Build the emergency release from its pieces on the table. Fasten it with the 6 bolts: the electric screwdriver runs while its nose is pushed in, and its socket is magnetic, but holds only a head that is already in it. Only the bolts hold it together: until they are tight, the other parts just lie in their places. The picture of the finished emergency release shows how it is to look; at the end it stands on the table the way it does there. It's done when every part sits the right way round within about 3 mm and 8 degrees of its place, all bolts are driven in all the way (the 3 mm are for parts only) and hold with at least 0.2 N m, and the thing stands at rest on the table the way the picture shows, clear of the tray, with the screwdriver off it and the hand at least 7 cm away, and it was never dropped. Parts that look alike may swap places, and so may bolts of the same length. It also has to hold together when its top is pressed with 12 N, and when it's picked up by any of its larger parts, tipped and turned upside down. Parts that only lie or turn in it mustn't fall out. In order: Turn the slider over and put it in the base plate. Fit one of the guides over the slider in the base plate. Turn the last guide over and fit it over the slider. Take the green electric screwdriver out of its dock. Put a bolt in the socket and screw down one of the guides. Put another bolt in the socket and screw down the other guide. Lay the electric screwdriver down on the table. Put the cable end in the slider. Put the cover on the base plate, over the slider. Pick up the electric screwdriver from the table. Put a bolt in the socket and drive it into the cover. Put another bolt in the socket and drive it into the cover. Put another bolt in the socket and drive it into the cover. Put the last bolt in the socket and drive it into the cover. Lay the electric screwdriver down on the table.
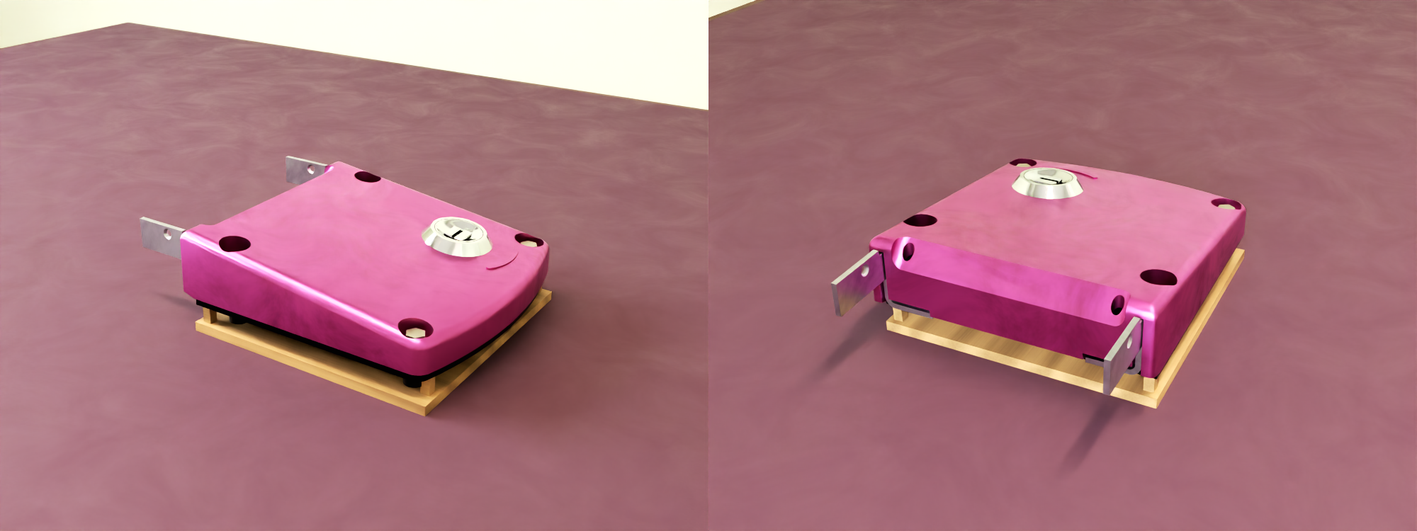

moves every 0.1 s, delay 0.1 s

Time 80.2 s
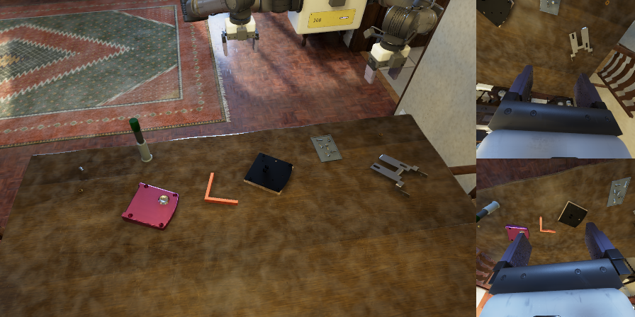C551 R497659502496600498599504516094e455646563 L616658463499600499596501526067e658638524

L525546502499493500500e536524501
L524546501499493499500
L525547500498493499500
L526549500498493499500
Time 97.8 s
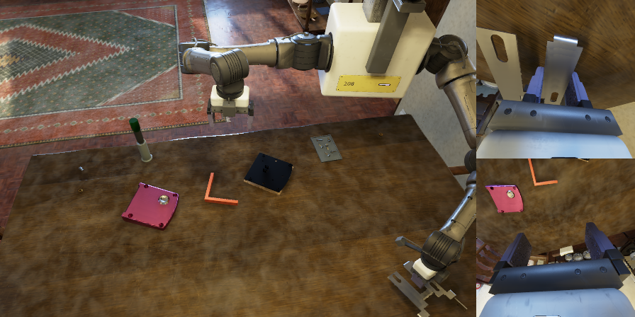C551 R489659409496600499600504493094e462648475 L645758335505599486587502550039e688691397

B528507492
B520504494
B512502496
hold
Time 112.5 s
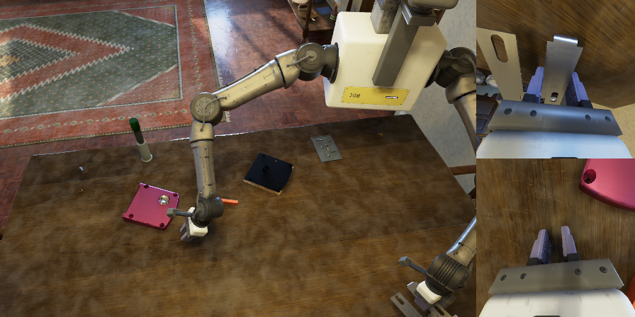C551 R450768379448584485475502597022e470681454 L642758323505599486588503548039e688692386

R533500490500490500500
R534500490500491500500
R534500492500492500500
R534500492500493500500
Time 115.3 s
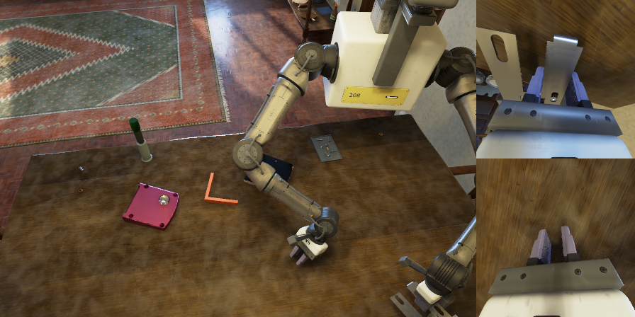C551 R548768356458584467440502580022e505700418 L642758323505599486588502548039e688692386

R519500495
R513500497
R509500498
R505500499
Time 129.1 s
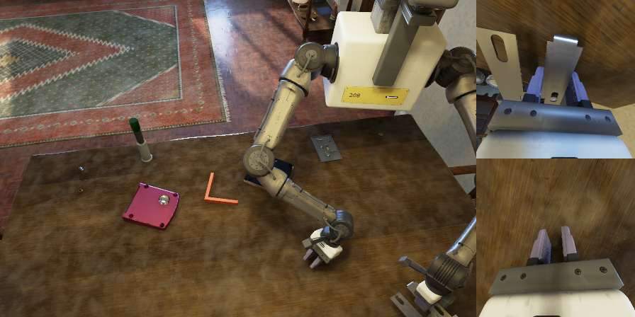C551 R558768354458584467440502580022e513702414 L642758323505599486588503548039e688692386

R500495500
R501490500e498493497
R501483500
R501476501
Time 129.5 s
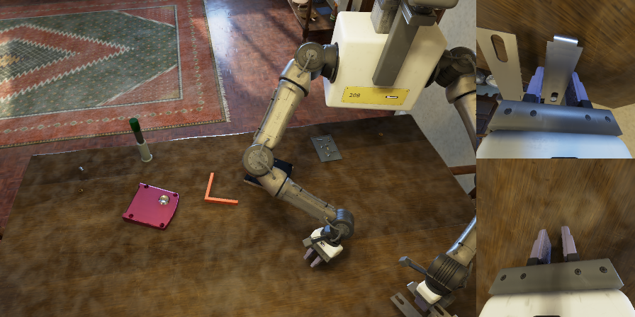C551 R558765354458584466440502580022e512699413 L643758323505599486588503548039e688691386

R495473502500501500500
R487473504500503500500
R474480507500506501500
R460489509500508501500
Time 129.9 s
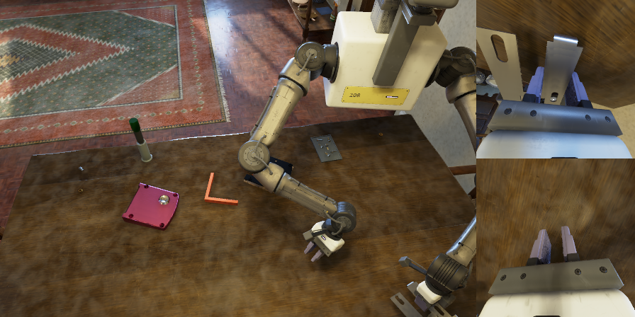C551 R556755355458584467442503581022e508696414 L643758323505599486588503548039e688691386

R451497511500509501500
R450499511500509501500
R450500511500510501500
R448500512500510502500
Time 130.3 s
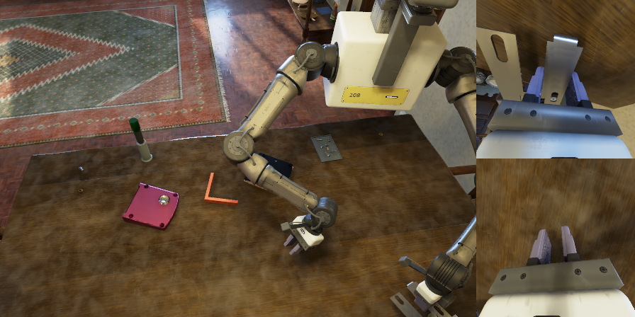C551 R537752359453584472452502588022e496692421 L642758323505599486588503548039e688691386

R446500513499510502500
R445500513499510501500e475488524
R446500512500511501500
R445500510500511501500
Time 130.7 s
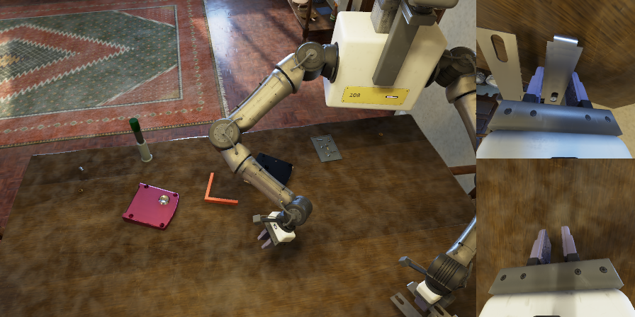C551 R512752365447583480467502594022e483687434 L642758323505599486588503548039e688691386

R447500510500510501500
R450500511500509502500
R451499511500509502500
R450499512499510501500
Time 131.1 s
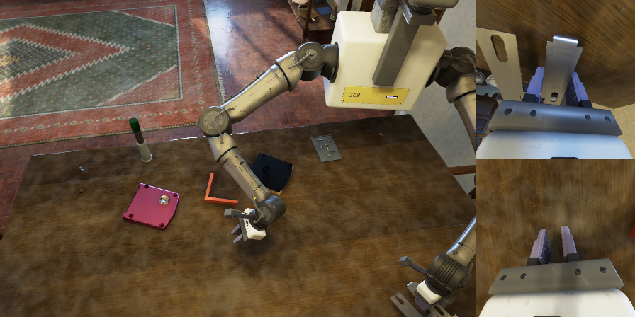C551 R489753370443581488481501598022e476684443 L642758323505599486588503548039e688691386

R448499513499511501500
R448499514500510501500
R449500513500510501500e491490513
R450500512500510501500
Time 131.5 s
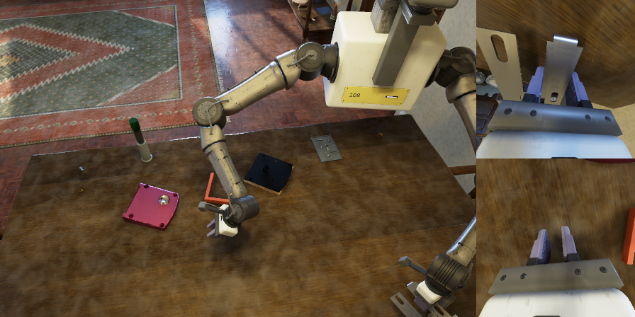C551 R470752375441581495494502600022e473681449 L642758323505599486588503548039e688691386

R449500511500509502500
R446499512500509502500
R445499512499510501500
R447499512499510501500
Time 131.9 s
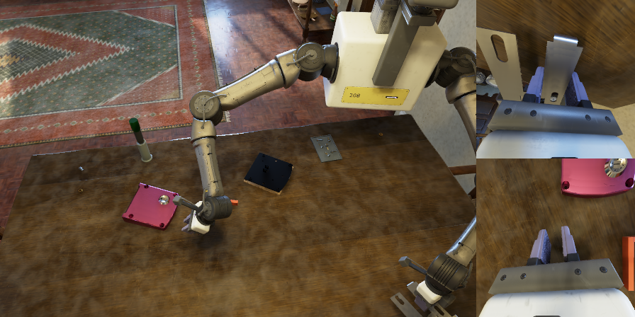C551 R448752380440580504508501600022e470679453 L643758323505599486588503548039e688692386

R454504511500509501500
R463511508500506501500
R474516505500504501500
R484518503
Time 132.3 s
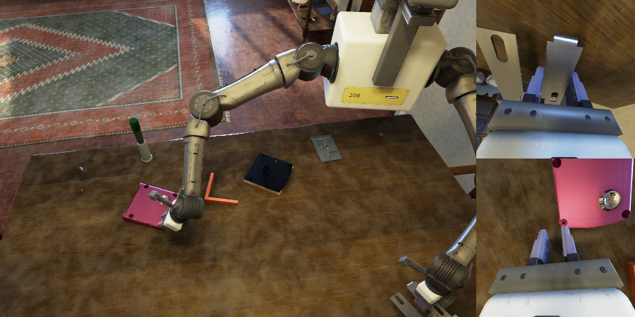C551 R428754385440579511520502598022e471680452 L642758323505599486588503548039e688692386

R493516501
R498510500
R500505499
hold
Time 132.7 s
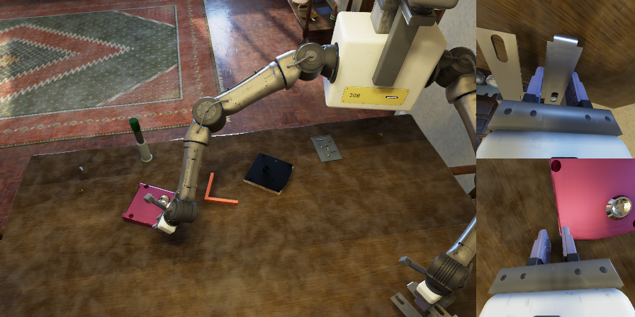C551 R423760386440579512522502598022e473683450 L643758323505599486588502548039e688692386

hold
R500500500
hold
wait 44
R498501500
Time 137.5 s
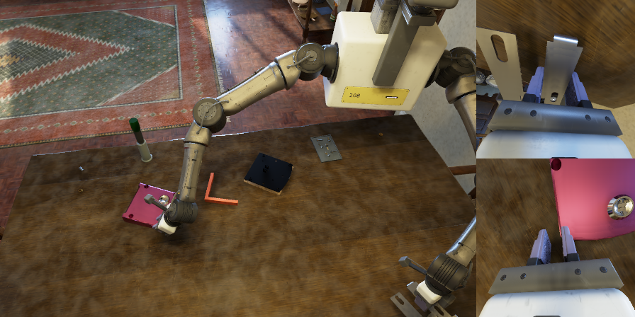C551 R423761386439579512522502598022e473684450 L642758323505599486588503548039e688692386

R496504501
R493509503
R491512504
R493512503
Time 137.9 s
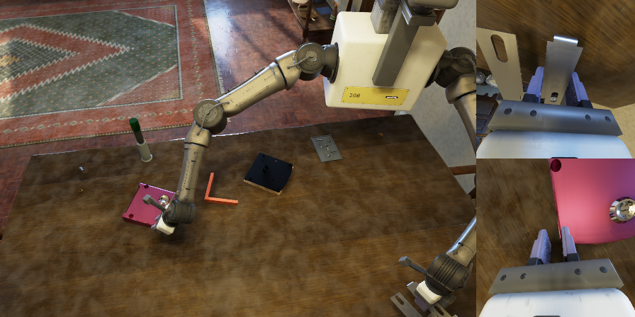C551 R420764387439579512522502598022e474686449 L642758323505599486588503548039e688692386

R497510500
R499509500
R500507500
R500505500
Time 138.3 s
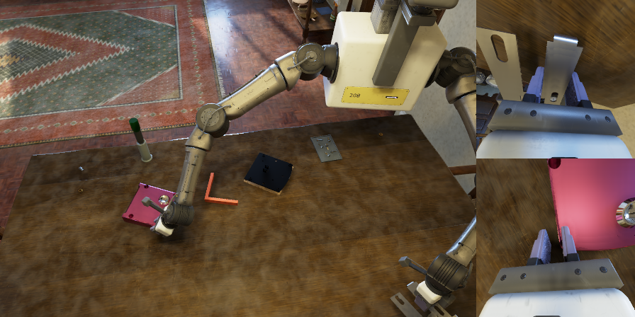C551 R419767388439579512522502598022e475688447 L643758323505599486588503548039e688692386

R500505499
hold
hold
hold
hold
